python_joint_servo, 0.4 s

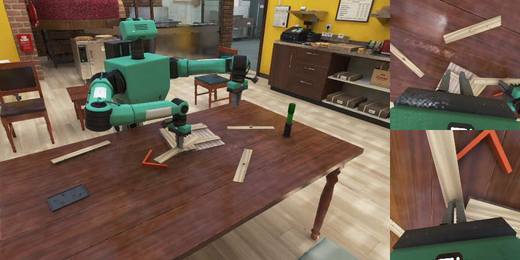R joints 90 38 -97 117 -94 84 -12, 488 -121 93, 0 0 -100, -100 -3 0, 7. L joints 96 32 -79 88 95 -104 51, 632 150 275, 0 0 -100, -12 -99 0, 22. Torso joints 550. Base. Camera 1271 -939 747, -57 69 -45, 76 65 1
right.servo_j([1.566, 0.658, -1.694, 2.048, -1.639, 1.464, -0.205])
right.gripper.move(0.007)
left.servo_j([1.682, 0.550, -1.382, 1.537, 1.657, -1.818, 0.882])
left.gripper.move(0.022)
torso.move(0.550)
base.move(0.000, 0.000, 0.000)

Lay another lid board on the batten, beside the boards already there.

right.servo_j([1.575, 0.455, -1.703, 2.083, -1.632, 1.456, -0.480])
right.gripper.move(0.000)
left.servo_j([1.687, 0.549, -1.379, 1.534, 1.661, -1.823, 0.881])
torso.move(0.546)
